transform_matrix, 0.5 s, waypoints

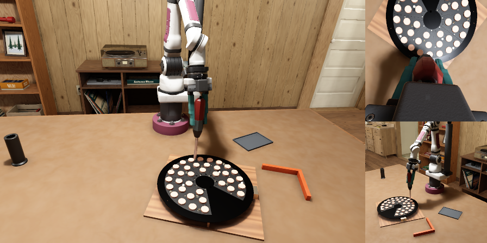R 304 53 183, 26 4 -97, 18 -98 1, 32. Camera 951 -117 520, -88 16 -46, 16 99 4
matrix: 0.950 0.178 0.256 0.304 0.173 -0.984 0.039 0.053 0.259 0.007 -0.966 0.183; gripper: 0.032

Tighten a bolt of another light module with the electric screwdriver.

matrix: 0.950 0.170 0.261 0.306 0.164 -0.985 0.043 0.053 0.264 0.002 -0.965 0.193; gripper: 0.020
